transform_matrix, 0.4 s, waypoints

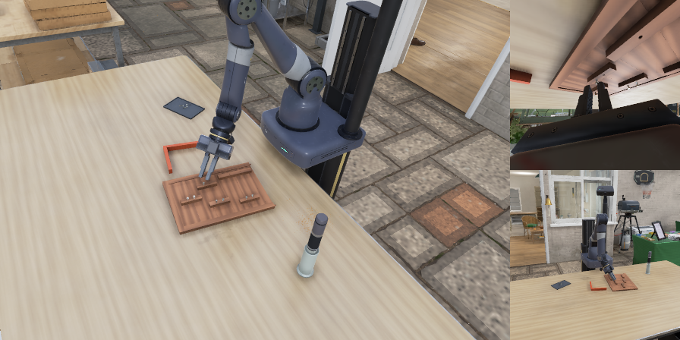R 462 41 809, 57 34 -75, -64 75 -14, 13. Base. Camera 844 817 1641, -44 -59 -68, -84 54 8
matrix: -0.515 -0.644 0.566 0.462 -0.562 0.752 0.345 0.041 -0.648 -0.141 -0.749 0.809; gripper: 0.013
base: 0.000 0.000 0.000

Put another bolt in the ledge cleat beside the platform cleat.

matrix: -0.164 -0.814 0.558 0.432 -0.844 0.408 0.348 -0.080 -0.511 -0.414 -0.753 0.844
